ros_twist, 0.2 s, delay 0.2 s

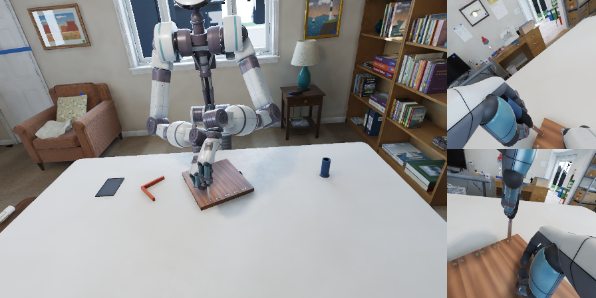R 608 22 29, 17 30 -94, 87 -50 0, 0, tips 24 43 133, 27 73 135, 8 54 93. L 701 51 148, 4 -2 -100, -98 18 -5, 16, tips 21 -39 153, 33 -79 155, 9 -72 153. Base. Camera 1546 199 760, -87 -7 -49, -4 100 -9

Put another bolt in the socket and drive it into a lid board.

right_twist: {linear: {x: 0.000, y: 0.000, z: 0.000}, angular: {x: 0.00, y: 0.00, z: 0.00}}
right_gripper: {position: 0.000}
right_thumb: {thumb_x: 0.000, thumb_y: 0.000, thumb_z: 0.000}
right_index: {index_x: 0.000, index_y: 0.000, index_z: 0.000}
right_middle: {middle_x: 0.000, middle_y: 0.000, middle_z: 0.000}
left_twist: {linear: {x: 0.007, y: 0.006, z: -0.009}, angular: {x: 0.00, y: 0.00, z: 0.00}}
left_gripper: {position: 0.001}
left_thumb: {thumb_x: 0.000, thumb_y: 0.000, thumb_z: 0.000}
left_index: {index_x: 0.000, index_y: 0.000, index_z: 0.000}
left_middle: {middle_x: 0.000, middle_y: 0.000, middle_z: 0.000}
cmd_vel: {linear: {x: 0.000, y: 0.000}, angular: {z: 0.00}}
